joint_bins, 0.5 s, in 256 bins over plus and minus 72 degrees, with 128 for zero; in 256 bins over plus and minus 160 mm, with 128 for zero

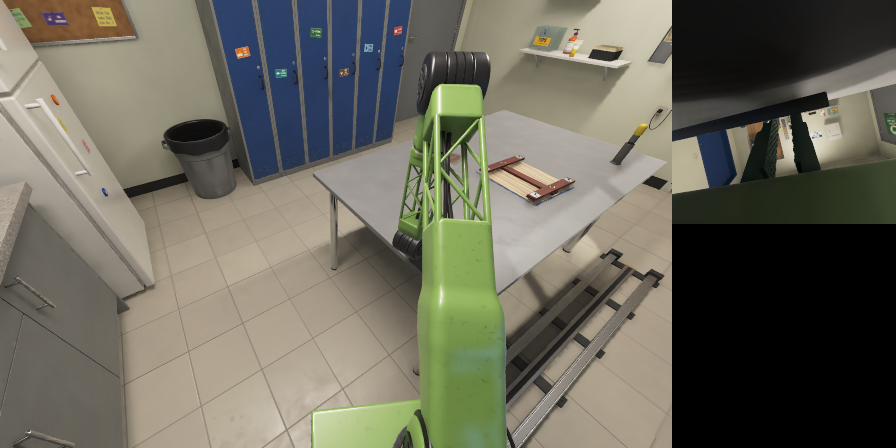R joints 11 53 136 -137 69 6, 727 -286 11, 50 -74 -45, 83 55 0, 18. Torso joints 580. Base. Head -5 42. Camera 23 187 748, 74 -7 -67, -9 -100 0

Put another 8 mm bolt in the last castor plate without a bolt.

128 128 128 128 128 128 33 128 128 128 128 128 128
